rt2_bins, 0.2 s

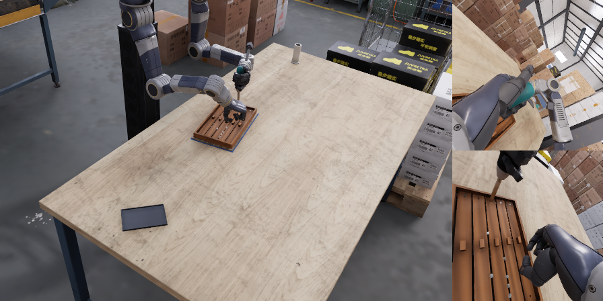R 527 -126 65, 0 0 -100, 48 88 0, 4, tips 18 33 106, 18 61 108, 6 44 75, -10 40 66, -21 39 60. L 431 -23 207, -28 -95 14, -96 29 3, 0, tips 65 -96 78, 21 -42 87, 5 -34 77, -11 -31 70, -30 -51 77. Base. Camera 1277 -1450 1115, -40 68 -62, 83 55 7

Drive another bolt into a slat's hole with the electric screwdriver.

0 128 128 128 128 128 128 244 128 128 128 128 128 128 128 128 128 128 128 128 128 128 128 128 107 120 157 128 129 255 128 128 128 128 128 128 128 128 128 128 128 128 128 128 128 128 128 128
